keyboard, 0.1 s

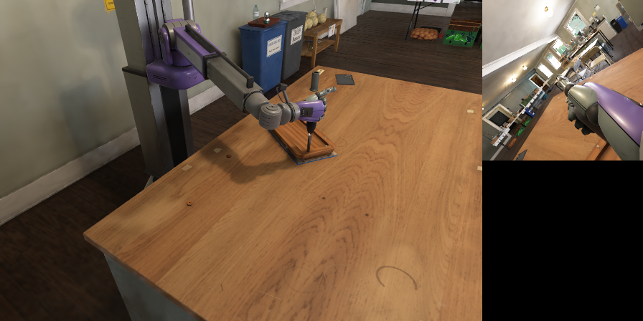R 267 470 1043, 41 7 91, 91 1 -41, 0, tips 65 96 79, 22 33 70, 5 32 73, -11 31 73, -28 42 77. Base. Camera 698, -1 58 82, 100 2 0

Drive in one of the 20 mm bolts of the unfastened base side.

> f1
